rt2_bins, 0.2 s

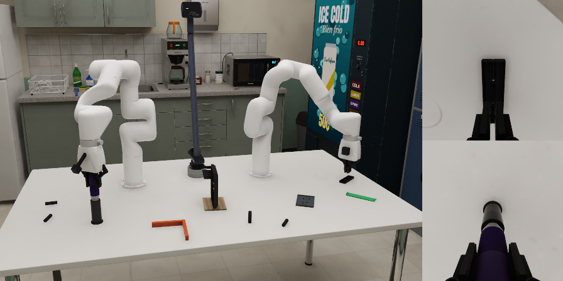R 432 -494 178, 0 0 -100, -56 -83 0, 35. L 238 730 69, 0 0 -100, 82 57 0, 5. Camera 1999 -380 785, -94 21 -28, 22 98 0

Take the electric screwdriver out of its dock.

0 128 128 128 128 128 128 255 128 128 128 128 128 128 233
